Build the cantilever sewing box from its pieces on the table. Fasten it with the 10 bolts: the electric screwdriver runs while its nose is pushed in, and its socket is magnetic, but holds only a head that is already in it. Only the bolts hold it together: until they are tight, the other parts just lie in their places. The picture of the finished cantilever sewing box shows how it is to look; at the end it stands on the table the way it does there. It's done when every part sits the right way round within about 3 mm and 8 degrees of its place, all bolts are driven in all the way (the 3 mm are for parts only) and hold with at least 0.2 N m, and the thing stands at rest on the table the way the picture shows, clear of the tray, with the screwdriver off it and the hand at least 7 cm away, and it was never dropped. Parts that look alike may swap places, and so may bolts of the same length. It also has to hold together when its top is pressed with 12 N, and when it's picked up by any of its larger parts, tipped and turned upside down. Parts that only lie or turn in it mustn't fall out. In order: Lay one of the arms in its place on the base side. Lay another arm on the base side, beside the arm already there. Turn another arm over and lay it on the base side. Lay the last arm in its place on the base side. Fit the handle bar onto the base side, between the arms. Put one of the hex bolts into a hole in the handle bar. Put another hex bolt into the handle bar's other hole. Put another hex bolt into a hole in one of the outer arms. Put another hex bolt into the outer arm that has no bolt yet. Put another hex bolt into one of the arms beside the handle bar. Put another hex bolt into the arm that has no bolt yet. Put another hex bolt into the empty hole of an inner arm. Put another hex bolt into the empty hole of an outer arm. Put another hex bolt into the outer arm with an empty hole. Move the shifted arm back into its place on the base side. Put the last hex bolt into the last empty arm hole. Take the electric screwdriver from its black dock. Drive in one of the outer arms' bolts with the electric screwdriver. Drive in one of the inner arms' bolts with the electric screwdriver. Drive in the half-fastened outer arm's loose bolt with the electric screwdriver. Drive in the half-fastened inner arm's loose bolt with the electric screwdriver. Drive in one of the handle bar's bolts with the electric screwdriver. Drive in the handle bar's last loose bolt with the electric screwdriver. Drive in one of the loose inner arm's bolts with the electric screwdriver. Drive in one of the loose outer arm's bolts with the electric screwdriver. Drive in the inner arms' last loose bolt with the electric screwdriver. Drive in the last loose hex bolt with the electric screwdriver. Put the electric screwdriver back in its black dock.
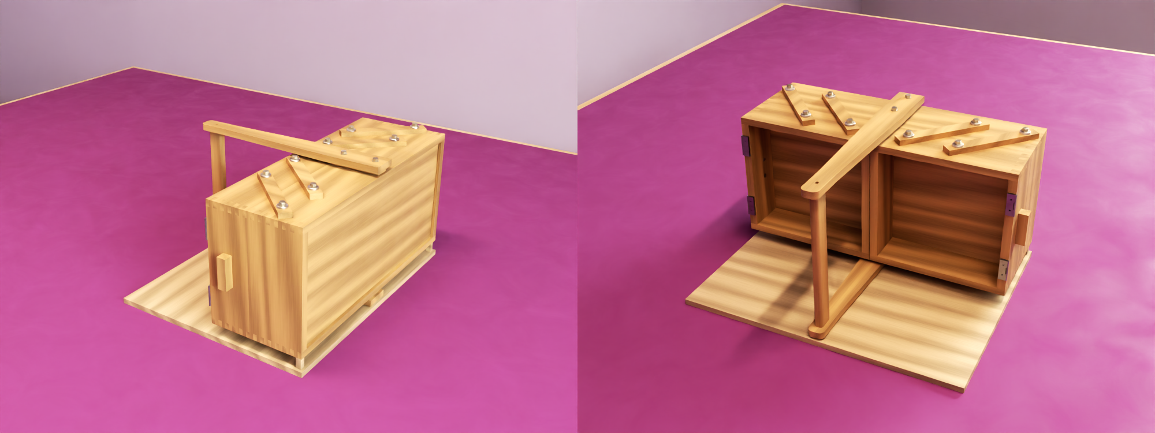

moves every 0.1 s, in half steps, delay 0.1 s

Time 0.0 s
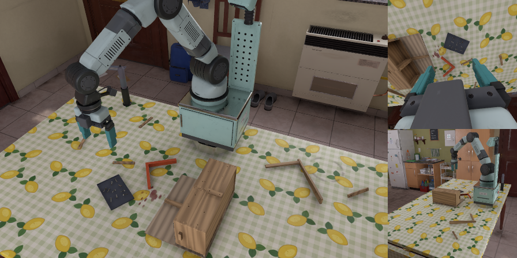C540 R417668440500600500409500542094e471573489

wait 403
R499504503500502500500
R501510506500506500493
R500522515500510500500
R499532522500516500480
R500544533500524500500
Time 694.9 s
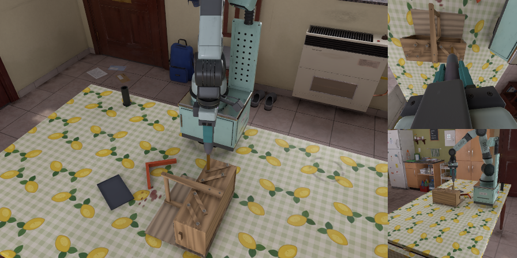C540 R505664438501600501517499599032e509559504

hold
hold
hold
hold
hold
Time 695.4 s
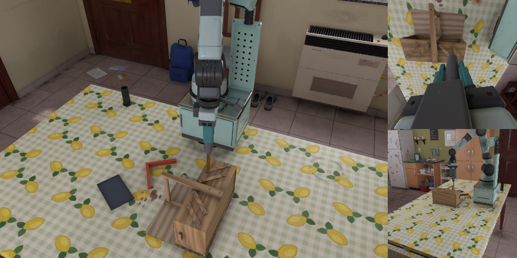C540 R505664437501600501517499599032e509559504

R498506501
hold
R499506498
R499506498
hold
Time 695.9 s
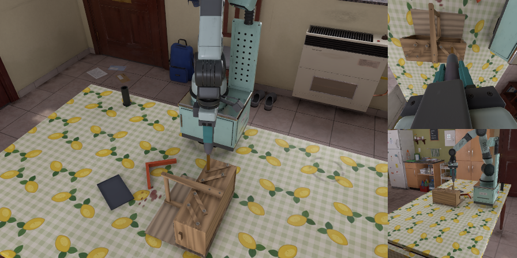C540 R505665437501600501517499599032e509559504

hold
hold
hold
hold
R497506499
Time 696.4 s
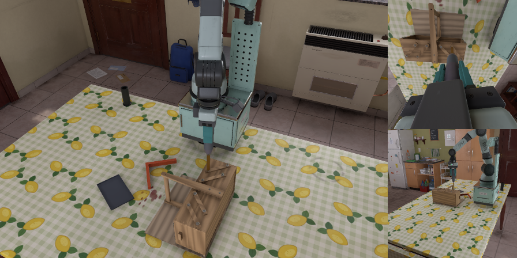C540 R505665437501600501517499599032e509559504

hold
hold
R500506500
hold
hold
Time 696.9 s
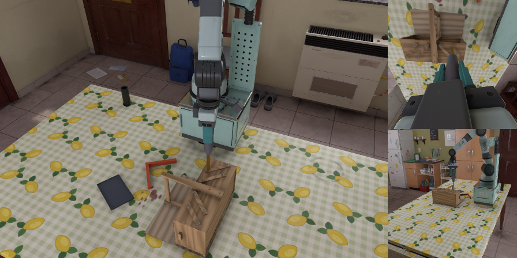C540 R505665437501600501517499599032e509559503

R497506499
hold
hold
R500506500
hold
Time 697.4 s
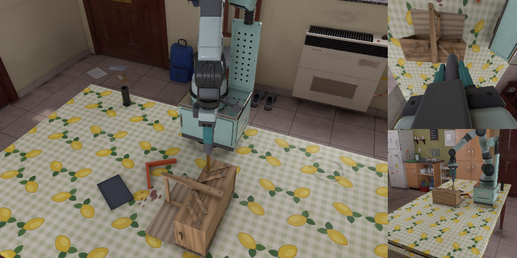C540 R505665437501600501517499599032e509559503

hold
R497506499
hold
hold
hold
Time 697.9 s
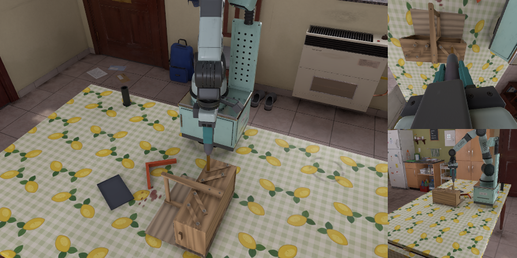C540 R505665437501600501517499599032e509559503

hold
hold
hold
R500506500
hold
